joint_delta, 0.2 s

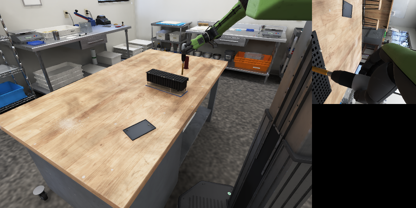R joints -36 66 51 61 -17, 310 -618 285, 81 -28 -52, 32 95 -2, 27, tips 16 24 124, 23 67 125, 6 66 125, -10 43 55. Torso joints 934. Base. Camera 272 540 606, 16 -83 -54, -98 -19 0

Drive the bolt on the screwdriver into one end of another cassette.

R501499499501499485t501519496i499490498m499493498 B500500500
